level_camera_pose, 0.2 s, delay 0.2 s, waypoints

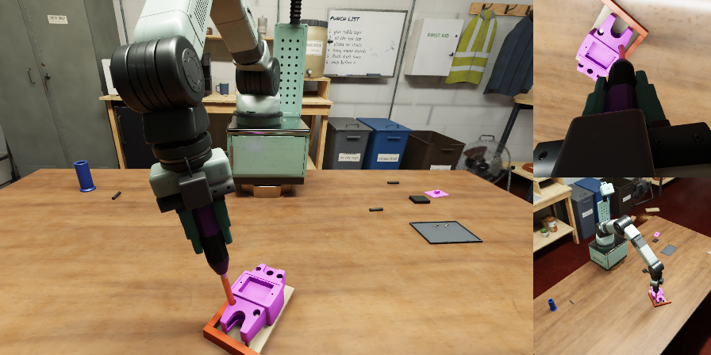R -74 238 315, 18 98 4, -93 18 -31, 32. Camera 1187, 1 41 91, 100 -3 0
R481559329518598504407518469032

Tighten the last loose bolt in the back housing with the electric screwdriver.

R481558328514599502406514468000
